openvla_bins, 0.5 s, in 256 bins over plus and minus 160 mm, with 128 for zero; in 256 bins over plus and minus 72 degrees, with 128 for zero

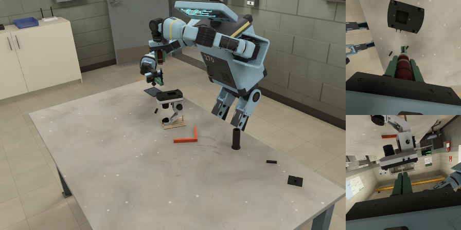R -71 -195 1963, 52 53 -67, 85 -30 43, 2. L -75 -324 1880, 6 87 48, -97 16 -17, 31. Base. Camera 983, -6 -88 -48

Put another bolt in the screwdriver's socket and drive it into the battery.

128 128 129 128 128 128 31 128 128 128 128 128 128 49 128 128 128
